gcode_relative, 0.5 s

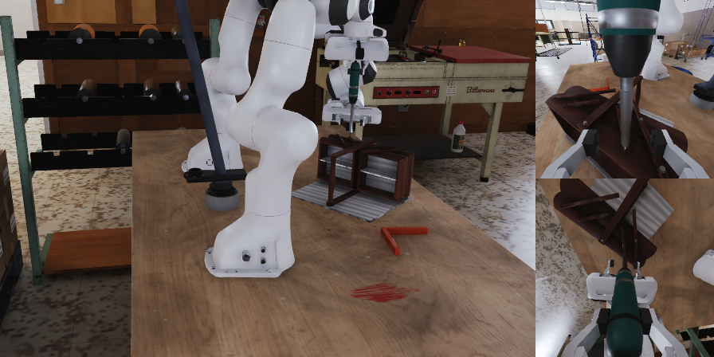R 453 134 387, 1 0 -100, -96 26 -1, 30. L 461 148 212, -34 -93 -14, -94 34 0, 56. Camera -231 -1581 674, 22 91 -34, 98 -22 3

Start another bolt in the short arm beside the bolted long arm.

T1 G91 G1 X0.2 Y-0.5 Z5.0 A0.0 B0.0 C0.0 S0.3
